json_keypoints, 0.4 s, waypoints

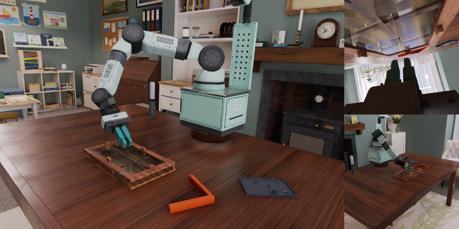R 481 -26 83, 9 82 -56, -98 16 8, 11. Camera 949 649 395, -70 -67 -25, -70 71 3
{"arm": {"points": [471.0, -125.3, 149.9, 496.6, -28.9, 81.4, 466.2, -24.0, 83.9]}}

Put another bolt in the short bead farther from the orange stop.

{"arm": {"points": [453.0, -10.5, 169.2, 450.0, 71.8, 79.9, 413.0, 64.0, 82.0]}}
